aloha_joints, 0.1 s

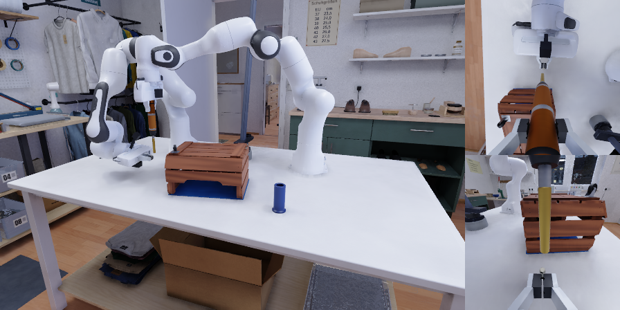R joints -25 31 6 137 59 86 13, 422 -289 95, -17 98 -13, 99 17 0, 2. L joints 56 31 6 77 -4 70 -15, 417 -261 319, 2 -2 -100, -97 -23 -1, 31. Camera 1372 523 468, -88 -38 -29, -39 92 -1
[0.970, 0.538, 0.108, 1.350, -0.063, 1.229, -0.256, 0.39, -0.431, 0.540, 0.112, 2.386, 1.036, 1.505, 0.221, 0.02]

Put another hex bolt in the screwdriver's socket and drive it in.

[0.969, 0.538, 0.108, 1.348, -0.063, 1.231, -0.256, 0.00, -0.415, 0.539, 0.134, 2.402, 1.070, 1.490, 0.215, 0.04]
